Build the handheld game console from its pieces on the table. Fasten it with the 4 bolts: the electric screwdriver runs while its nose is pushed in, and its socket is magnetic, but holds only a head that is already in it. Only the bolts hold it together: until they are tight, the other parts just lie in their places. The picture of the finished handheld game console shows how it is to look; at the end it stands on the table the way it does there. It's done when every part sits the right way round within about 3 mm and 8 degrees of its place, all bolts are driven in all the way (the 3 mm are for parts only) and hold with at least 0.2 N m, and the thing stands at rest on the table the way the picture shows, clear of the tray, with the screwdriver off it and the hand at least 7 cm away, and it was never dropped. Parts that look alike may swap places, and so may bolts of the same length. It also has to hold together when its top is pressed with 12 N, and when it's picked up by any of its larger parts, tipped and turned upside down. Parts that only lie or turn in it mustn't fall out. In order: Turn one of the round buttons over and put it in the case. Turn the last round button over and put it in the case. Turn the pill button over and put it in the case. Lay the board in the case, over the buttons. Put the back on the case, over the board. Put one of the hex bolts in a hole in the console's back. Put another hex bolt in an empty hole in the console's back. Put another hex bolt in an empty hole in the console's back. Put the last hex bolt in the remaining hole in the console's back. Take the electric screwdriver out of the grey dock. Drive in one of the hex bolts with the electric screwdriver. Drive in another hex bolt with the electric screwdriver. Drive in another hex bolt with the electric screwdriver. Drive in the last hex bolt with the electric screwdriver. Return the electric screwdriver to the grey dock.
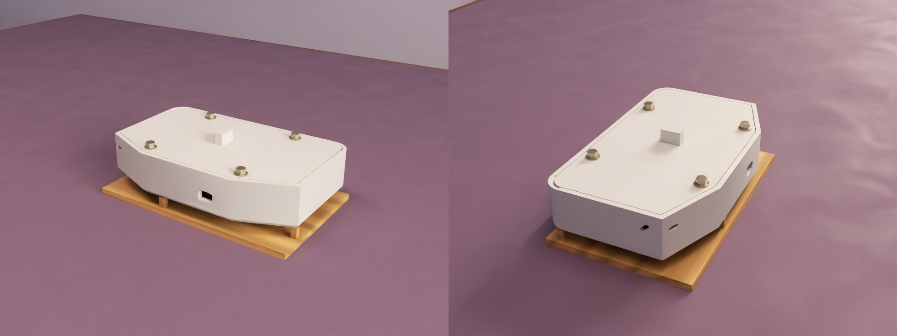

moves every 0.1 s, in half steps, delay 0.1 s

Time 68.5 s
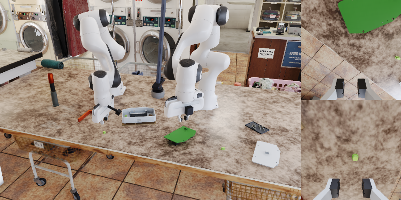C527 R435686558499600500469500405032e413558644 L541656509500600500591500542019e580547605

hold
L500500500
hold
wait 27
R499506498500500500503
R498518494
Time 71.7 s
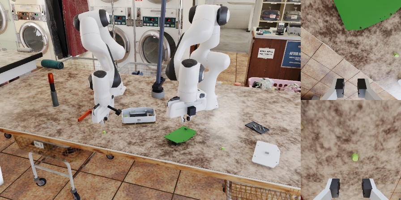C527 R435686558499600500469500405032e413558644 L542656509500600500591500542019e581547605

R495534493
R495546491500500500495
R495548493
R496540495
R497528497
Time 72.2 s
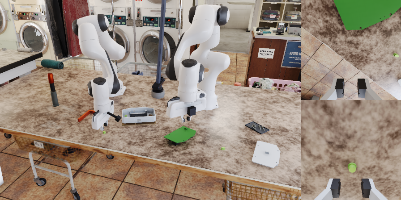C527 R433696556499600500469500405030e412565637 L542656509500600500591500542019e580547605

R499522498
R499516498
R500514500
R501510502
R501506502
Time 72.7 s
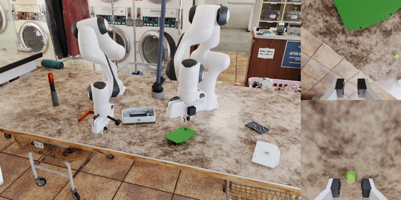C527 R434701556499600500469500405030e412568635 L542656509500600500591500542019e581547605

R500502500
hold
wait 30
R502502499
R501502497500500500493
hold
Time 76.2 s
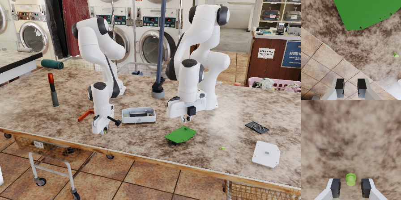C527 R434701556499600500469500405030e412568634 L542656509500600500591500542019e581547605

hold
R500500500500500500504
R500500500500500500493
hold
hold
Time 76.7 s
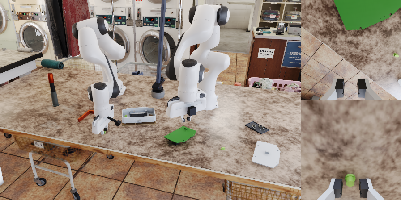C527 R434701556499600500469500405023e412568634 L542656509500600500591500542019e581547605

R500500500500500500504
R500500500500500500494
hold
hold
R500500500500500500495
hold
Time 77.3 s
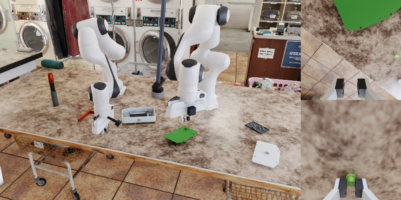C527 R434701556499600500469500405012e412568634 L542656509500600500591500542019e581547605

hold
R501492502500500500496 L497498503501496504513
R501478502 L491496510503488508500
R499460498499500498500 L482492515505478513500
R501452497 L474488522509470518500
R504444499500500494500 L470482528513460525500
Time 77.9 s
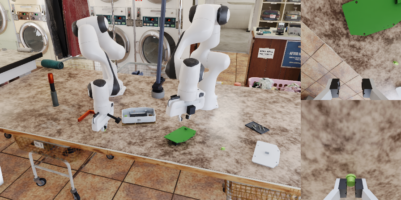C527 R434694556500600499469499405011e412564638 L539654512491600503583506555032e581546607

R511436500498500490500 L465478534519452529500
R513422502495500485500 L462478537523448530500
R520410503493500481500 L458480536527448528500
R521402505494500477500 L458482536531450527500
R523398505493500475500 L460486536534452528500
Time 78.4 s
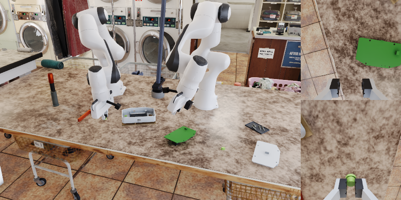C527 R438673556514599495469499405011e410553651 L529649521463592513547507588032e584544612

R523394505492500473500 L460488536537452527500
R523394505492500471500 L462490537541454526500
R524394506491500469500 L465488538543456525500
R529394509490500465500 L467486537545458524500
R535398509488500462500 L467488539547462524500
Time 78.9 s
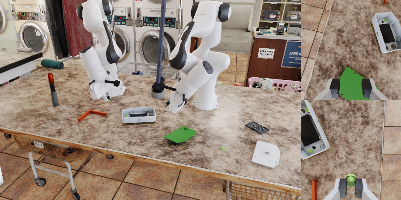C527 R444645558539591486468499405011e418543669 L519646531436574522507477597032e585543614

R539408507489500457500 L468488541551464522500
R543418508487498452500 L471492542552466522500
R546426511482498445500 L470494541554470521500
R552446513480500437500 L469498539556474520500
R555476516479500435500 L469500539559476521500
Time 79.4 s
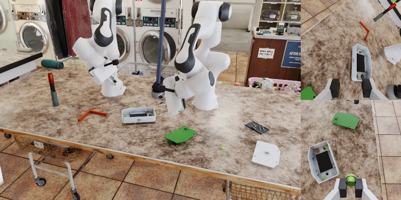C527 R455626561570567477469500405011e432540678 L511644541418550528488438577032e585543614

R552514520479500435500 L470504541561478521500
R548552521480500439500 L473506542560482519500
R542574521484500444500 L473508544562488518500
R534580518488500453500 L477508542562490518500
R532570512490500465500e379562418 L474508539554494515500
